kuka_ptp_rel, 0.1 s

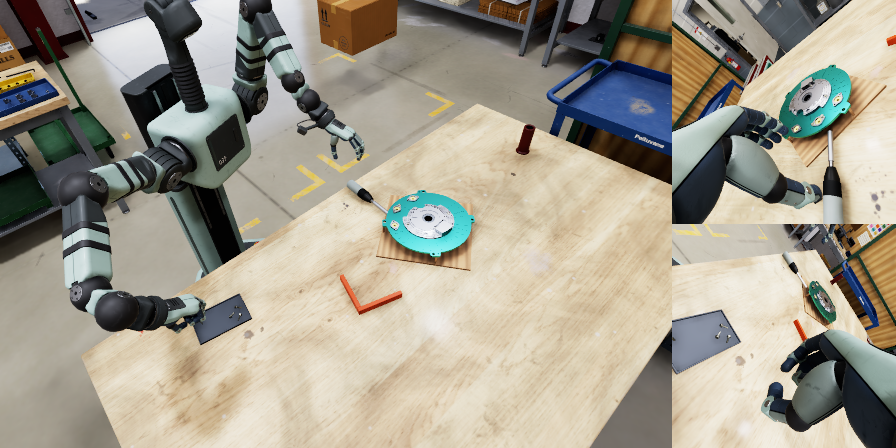R joints 156 51 -29 67 -42 -80 -81, 409 -511 196, 0 0 -100, 30 95 0, 7, tips 14 25 91, 15 54 92, 6 36 62, -8 34 55. L joints 168 5 18 136 19 11 20, 460 155 200, 17 -9 -98, -98 -15 -15, 64, tips 13 -1 104, 18 -78 105, 4 -78 105, -10 -78 102. Torso joints 627. Base. Camera 961 -759 983, -37 59 -72, 88 46 -7

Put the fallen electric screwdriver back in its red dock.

L: PTP_REL {A1 -0.70, A2 -1.45, A3 0.10, A4 0.21, A5 1.41, A6 0.37, A7 4.68}
L: GRIP(64.4)
